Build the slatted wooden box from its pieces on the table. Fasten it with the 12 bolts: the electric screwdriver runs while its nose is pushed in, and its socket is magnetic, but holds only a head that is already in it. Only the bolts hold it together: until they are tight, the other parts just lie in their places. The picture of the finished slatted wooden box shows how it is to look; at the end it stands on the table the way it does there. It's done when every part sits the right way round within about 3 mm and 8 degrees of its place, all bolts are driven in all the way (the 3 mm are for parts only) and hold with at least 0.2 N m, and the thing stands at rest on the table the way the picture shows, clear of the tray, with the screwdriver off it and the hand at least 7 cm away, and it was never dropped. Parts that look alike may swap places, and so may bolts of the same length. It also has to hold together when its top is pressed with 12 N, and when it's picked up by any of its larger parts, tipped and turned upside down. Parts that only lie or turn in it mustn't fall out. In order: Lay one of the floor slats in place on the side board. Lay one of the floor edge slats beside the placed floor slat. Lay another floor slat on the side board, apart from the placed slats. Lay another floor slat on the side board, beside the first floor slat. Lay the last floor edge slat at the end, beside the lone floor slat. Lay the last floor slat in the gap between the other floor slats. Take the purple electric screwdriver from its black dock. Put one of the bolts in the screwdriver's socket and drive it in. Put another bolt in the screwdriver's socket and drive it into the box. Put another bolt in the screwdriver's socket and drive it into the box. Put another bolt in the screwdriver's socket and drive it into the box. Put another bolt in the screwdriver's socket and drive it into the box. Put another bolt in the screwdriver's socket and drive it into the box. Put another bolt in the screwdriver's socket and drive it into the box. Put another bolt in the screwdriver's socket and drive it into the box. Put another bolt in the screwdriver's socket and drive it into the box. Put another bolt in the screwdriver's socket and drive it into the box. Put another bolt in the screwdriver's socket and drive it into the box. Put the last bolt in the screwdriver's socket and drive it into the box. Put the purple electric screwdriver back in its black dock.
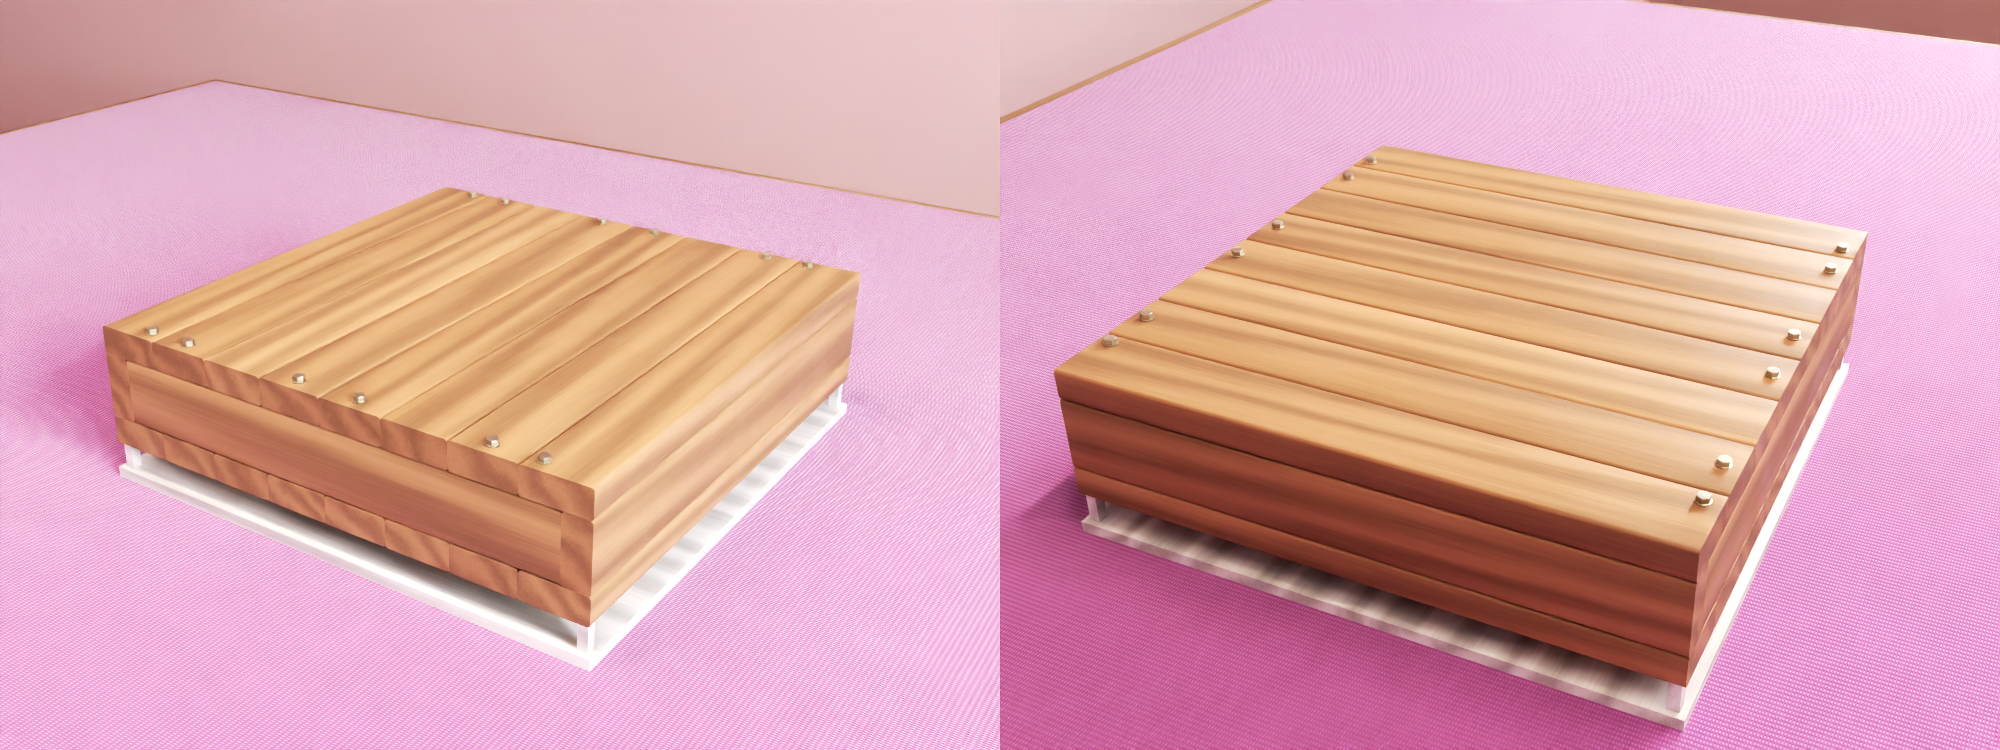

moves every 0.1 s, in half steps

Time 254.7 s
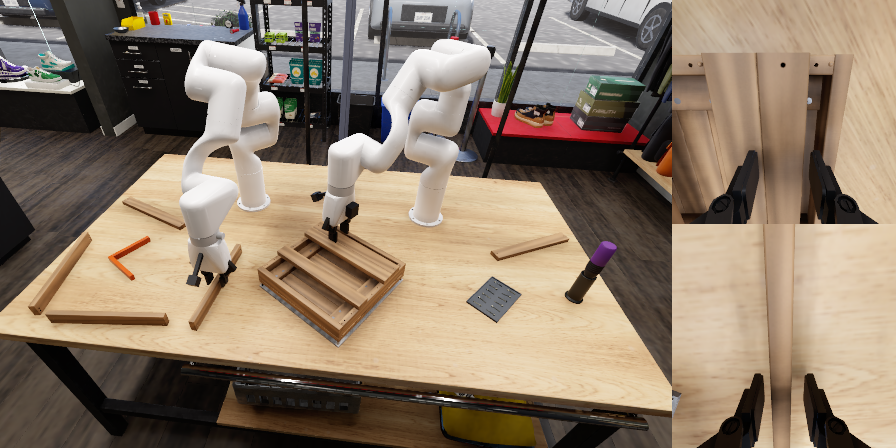C539 R418693422500600499402500519036e435566502 L506675456499600501565500576046e580560509

hold
hold
hold
hold
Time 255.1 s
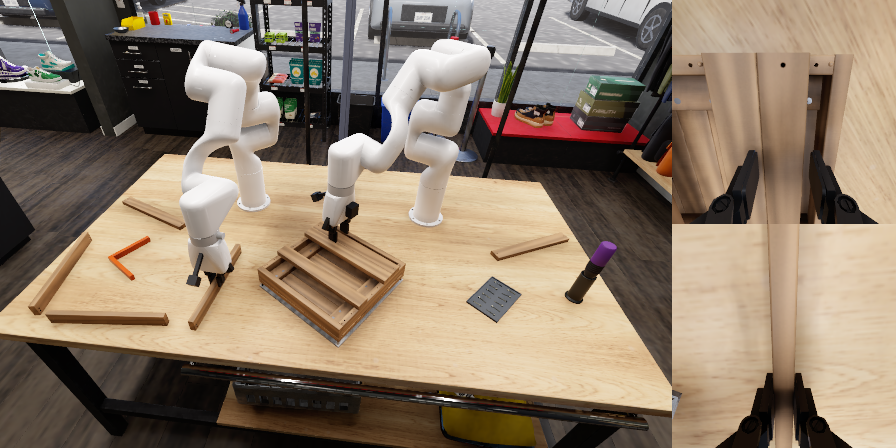C539 R418693422500600499402500519016e435566502 L506675456499600501565500576046e580560509

hold
hold
hold
hold
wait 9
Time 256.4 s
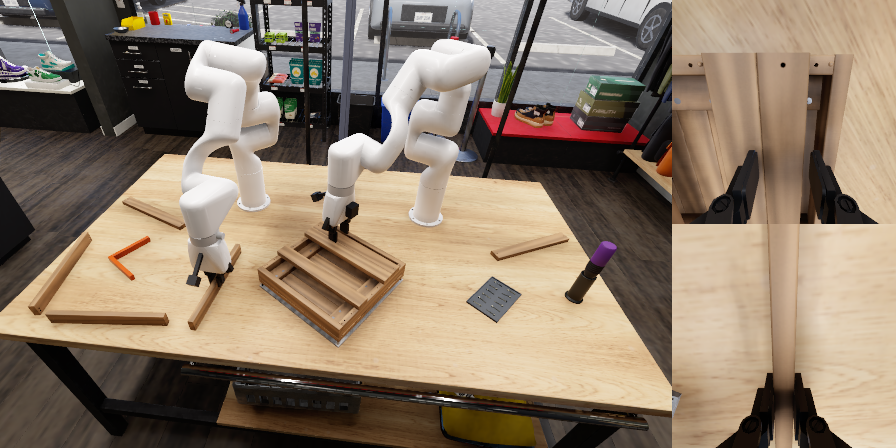C539 R418693422500600499402500519015e435566502 L506675456499600501565500576046e580560509

hold
hold
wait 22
L500492500
L498482500
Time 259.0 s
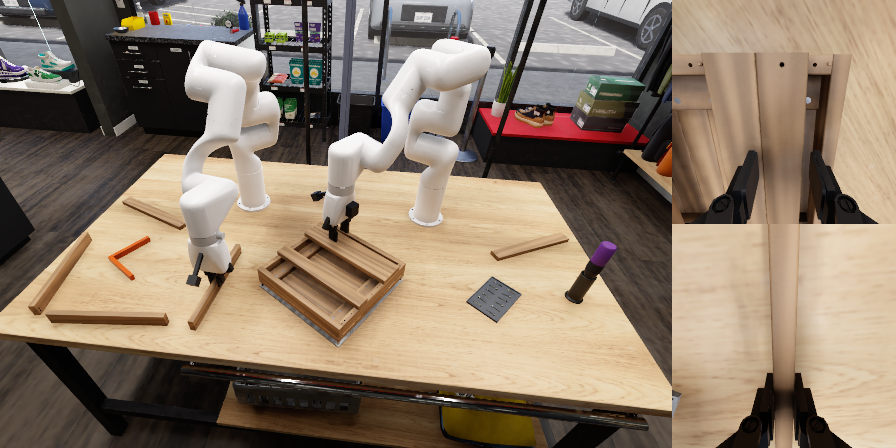C539 R418693422500600499402500519015e435566502 L506674456499600501565500576046e580560509

R500492502 L498468496500498500500
R500480502 L500460496502494500510
R502462498 L503452492504484498500
R504446496500504498500 L507450489508472495500
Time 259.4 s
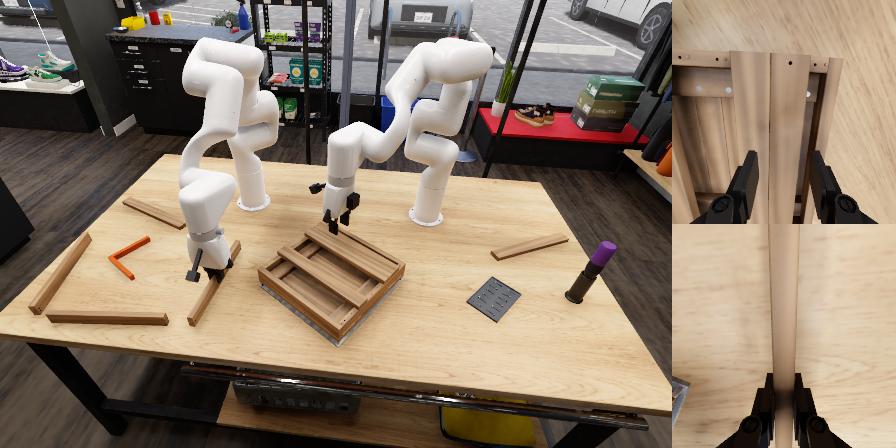C539 R418690423500600499402500519015e434565505 L506667455500600501561499579047e582560512

R514438495504516496500 L512456483511456493500
R528436497507528493500 L514458476515442492500
R542444496511544491500 L516466476521434492500
R548454497513558487500 L513468474521428494500
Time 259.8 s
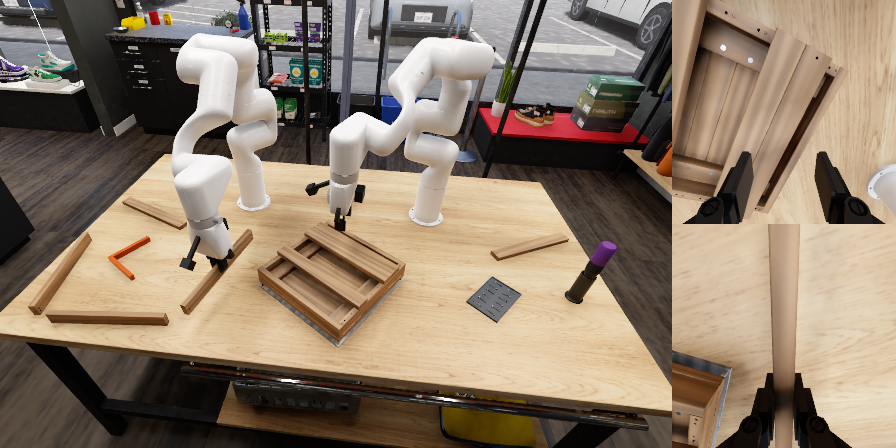C539 R424676422506600503410504542015e429562511 L509658450502599514521486597056e582560511

R558460498516568484500 L515470472524424496500
R562462500518572484500 L517470472524426499500
R564464499523574486500 L519468470523426504500
R558468498525572487500 L515468472521428506500
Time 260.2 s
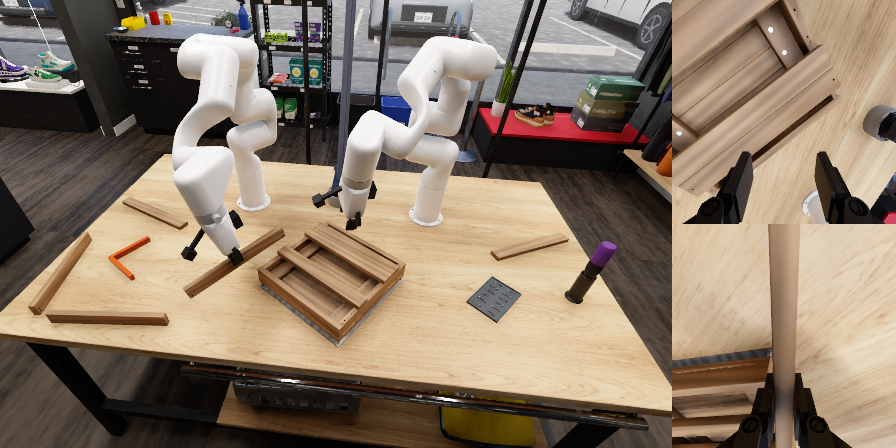C539 R435670422518598509438504578015e429562511 L512652445492596526475472593056e582560508

R560466498527572487500 L517464470521426510500
R558466498529570489500 L519466472519428512500
R560466498531570489500e519506488 L517466470518426514500
R560466498535568490500 L513468470516426516500
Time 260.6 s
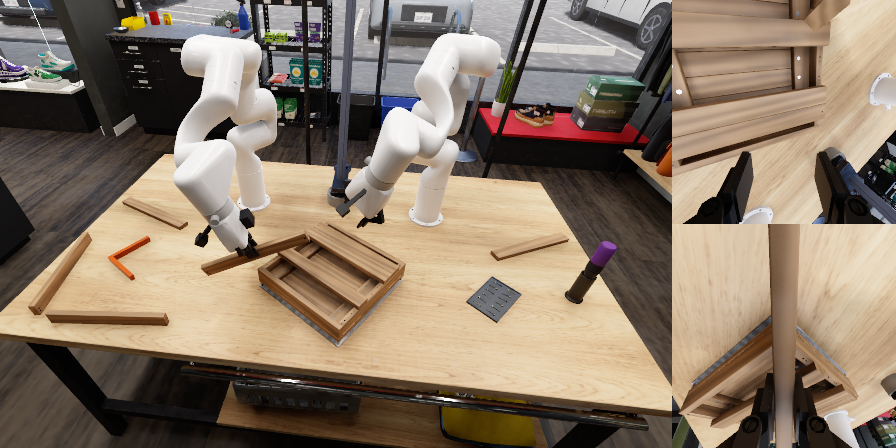C539 R449662421534592516491486599015e432563510 L515644438466590528431456558056e585560511

R558466498537568492500 L511468471514426519500
R558464498540568494500 L513464467510426519500
R558464496542564496500 L513464467506426521500
R558464496544562495500 L515466468504428522500
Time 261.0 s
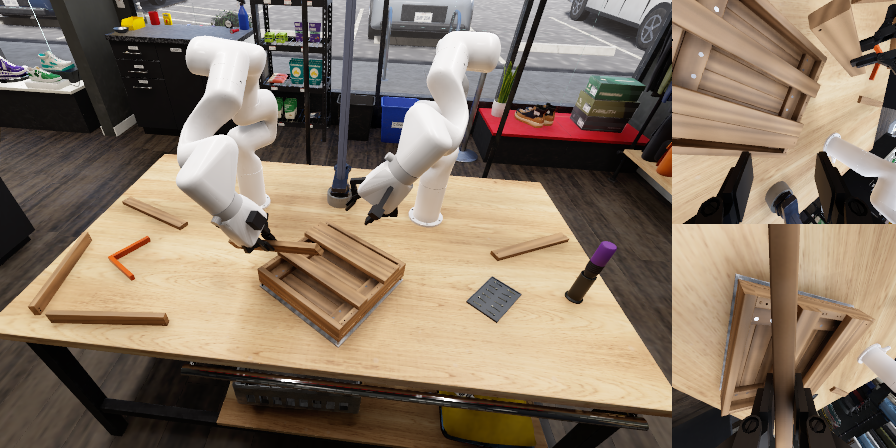C539 R461655421547585523535458584015e435564507 L518637432443582510419443513056e589560521

R560462496548562497500 L515468468500426522500
R556466496548560497500 L513470467498430520500
R562470500546552495500 L503484470496440519500
R563476507540544496500 L493500473495454513500
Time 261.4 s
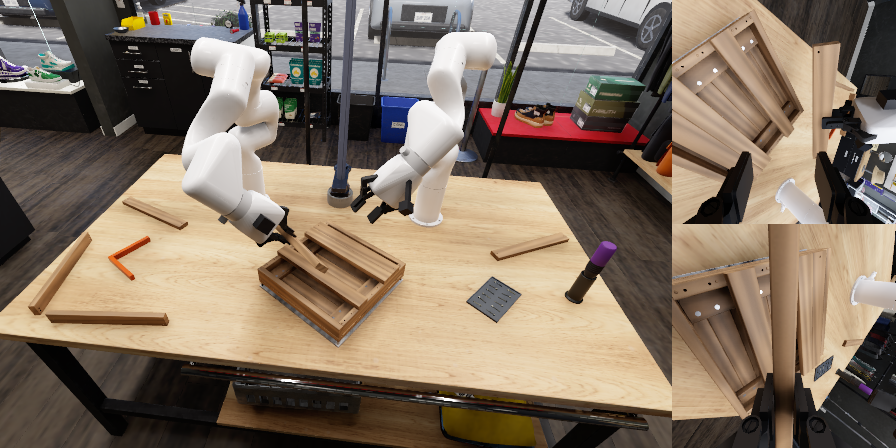C539 R474648420559576528561435546015e438566504 L520632425435573480430432478056e591563534

R572484519530532497500 L477520476497470508500
R577490526520520496500 L467530477496482504500
R571500529510510497500 L466536481
R561504528 L469528487
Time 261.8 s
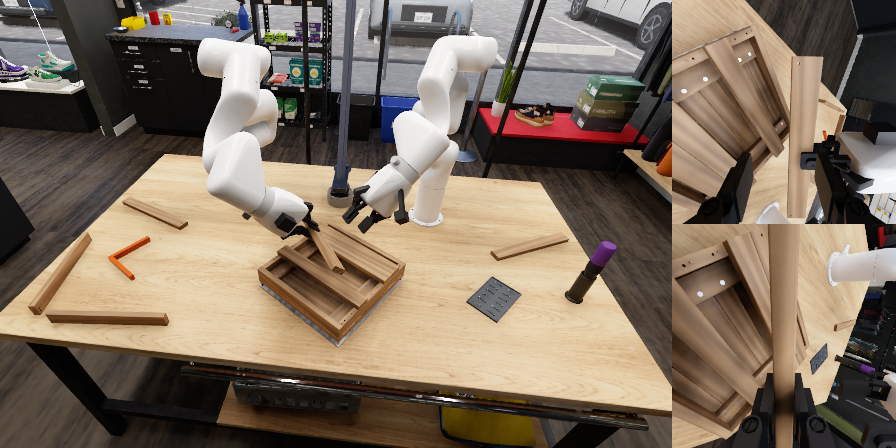C539 R489646426565571529565429529015e439565506 L514638420435571472435429471056e590562529

R548504521 L479520492
R531502513 L488512497
R515500505
R504502504
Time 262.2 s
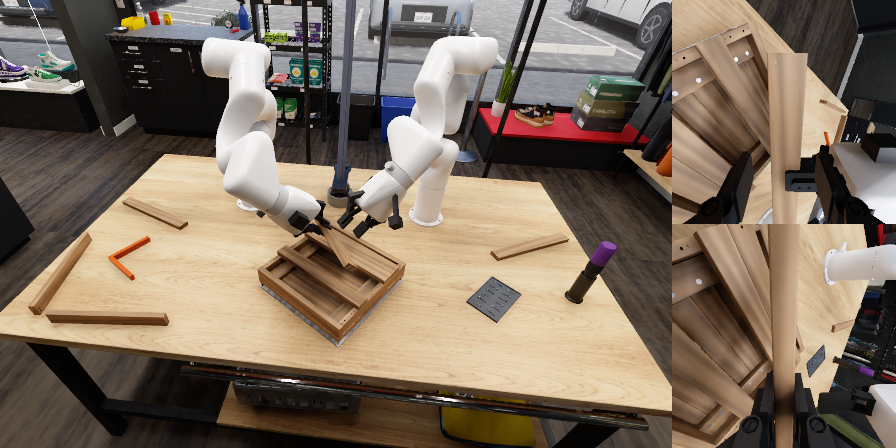C539 R495647428565571529565429529015e438564508 L512640420435571472435429471056e589561525

hold
hold
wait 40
L498502498
L495508494
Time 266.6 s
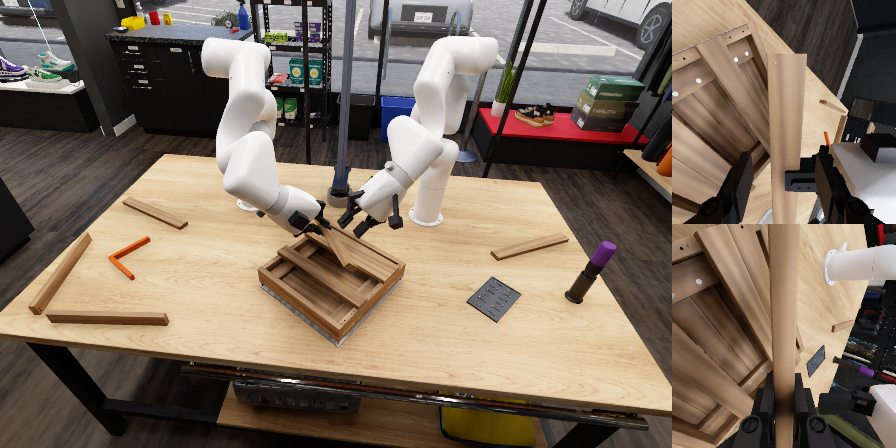C539 R494647428565571529565429529015e438564508 L512640420435571472435429471056e589561525

L489514493
L479522490
L472526487498500500500
L476526486
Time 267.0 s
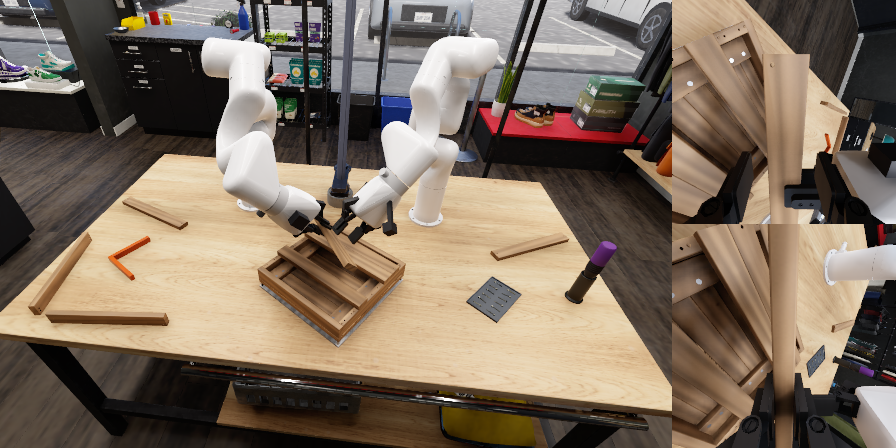C539 R494647428565571529565429529015e438564509 L508644417435571472435429472056e586560519

L483520490
L489508495
R500500500
L500500500
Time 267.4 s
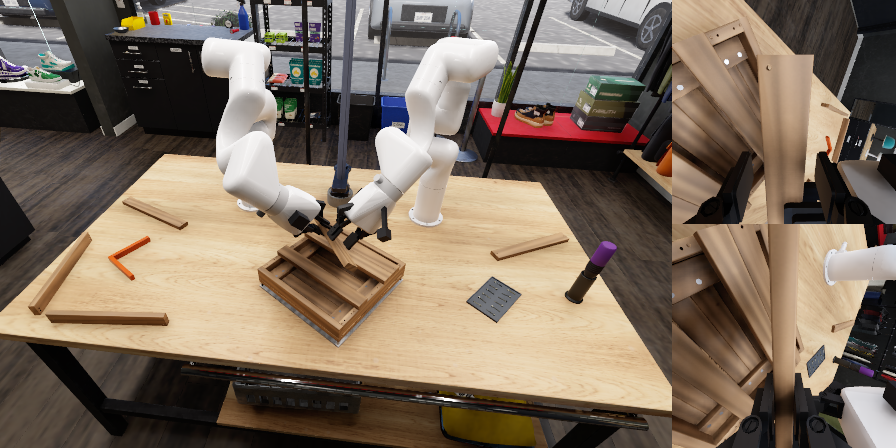C539 R495647428565571529565429529015e438564509 L505647416435571471435429472056e585560515

L500500500500500500460
L500500500500500500460
L500500500500500500460
hold
L500500500500498500460
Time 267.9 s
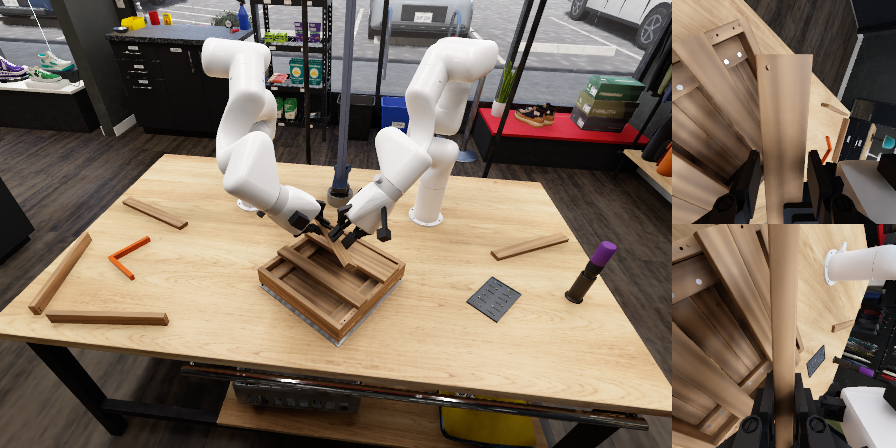C539 R495647428565571529565429529015e438564508 L505647416435571471435429472038e585560515

L500500500500498500462
L500500500500500500500
hold
hold
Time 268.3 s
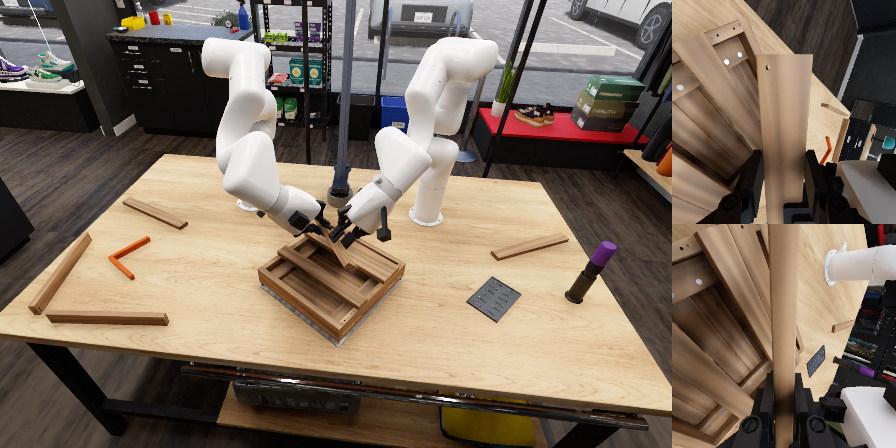C539 R495647428565571529565429529015e438564508 L505647416436571471435429472037e585560515

hold
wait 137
R500500500500500500523
hold
hold
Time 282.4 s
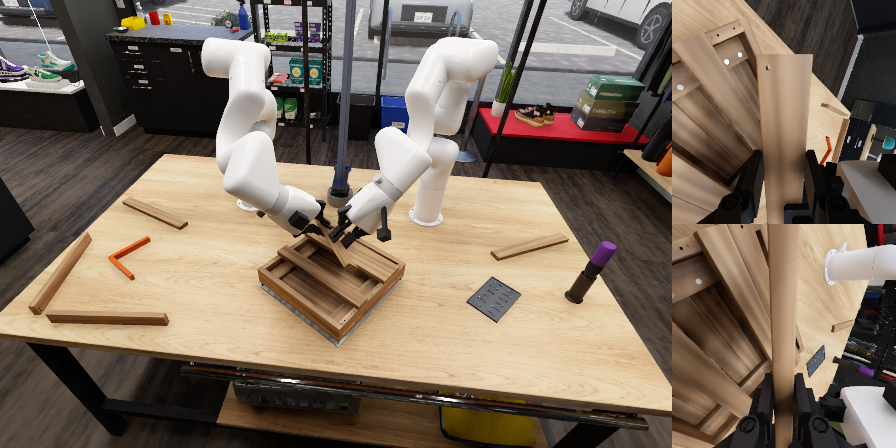C539 R495647428565571529564429529018e438564508 L505647416436571471435429472037e585560515

hold
hold
hold
hold
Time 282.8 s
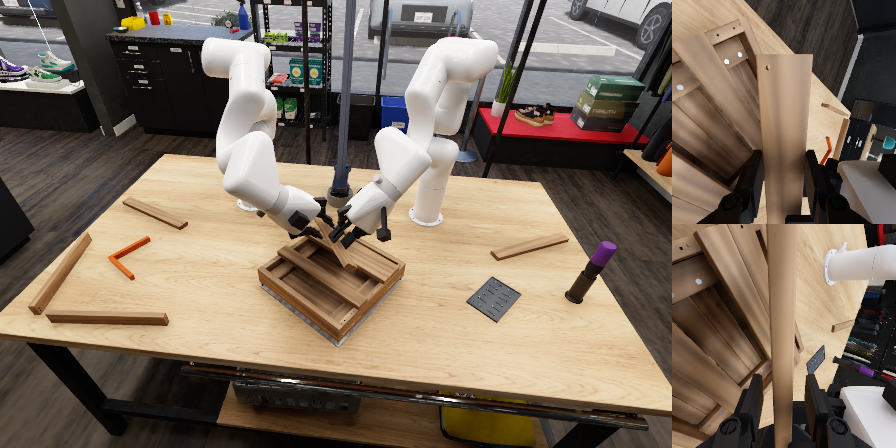C539 R495647428565571529564429529038e438564508 L505647416436571471435429472037e585560515

R498498498
R494496497
R485486493
R475478493
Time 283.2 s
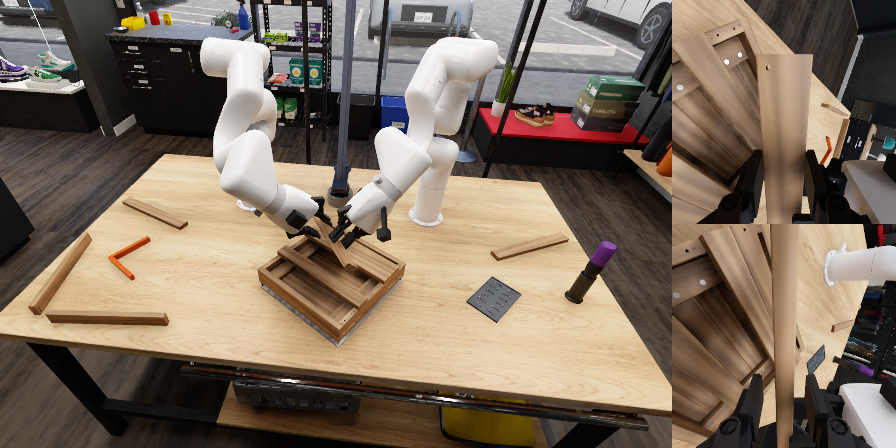C539 R493645427565571529565429529038e438564508 L505647416436571471435429472037e585560515

R461470490 L501500506502508498500
R445474494 L501502514501518494500
R428482504 L502504524503534492500
R413494513 L504508536505550487500
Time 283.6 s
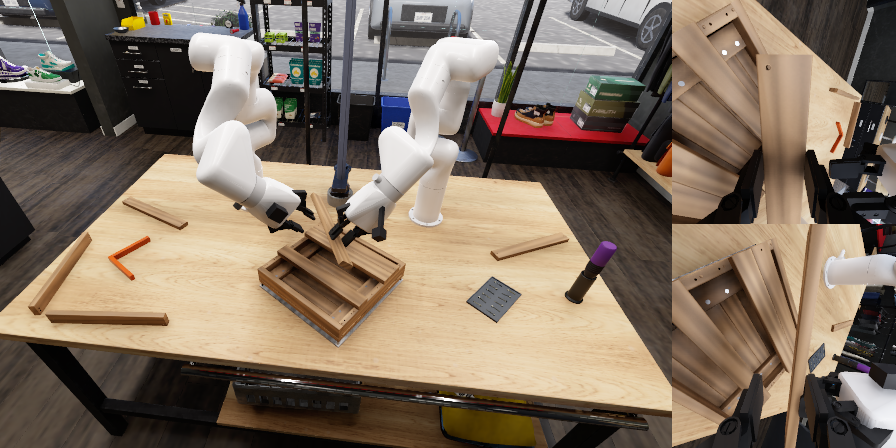C539 R480641427565571528565429529038e434563510 L505648420435574483428433483037e585560516

R402506522 L509512545504562481500
R400516529 L510514553502570480500
R395522533 L512514557500574478500
R395520537 L516514555498576478500
